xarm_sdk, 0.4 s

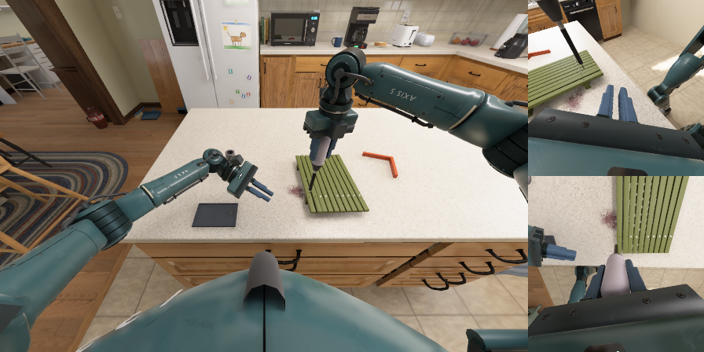R 498 -155 246, 1 1 -100, 25 -97 0, 33. L 465 -12 104, -36 -85 -40, -80 50 -34, 10. Base. Head 0 45. Camera 111 0 547, 71 0 -71, 0 -100 0
right.set_servo_cartesian([498.1, -155.0, 245.6, -179.8, -0.5, 14.6])
right.set_gripper_position(256)
left.set_servo_cartesian([465.0, -12.3, 104.2, -139.6, -58.5, -157.7])
left.set_gripper_position(81)
base.move(0.0, 0.0, 0.0)
head.move(0.1, 44.9)

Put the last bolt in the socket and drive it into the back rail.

right.set_servo_cartesian([512.9, -187.3, 220.7, -179.7, -0.5, 2.4])
right.set_gripper_position(3)
left.set_servo_cartesian([464.3, 30.5, 94.6, -148.0, -34.6, -176.8])
left.set_gripper_position(111)
base.move(0.1, 0.1, 0.0)
head.move(-0.1, 44.9)
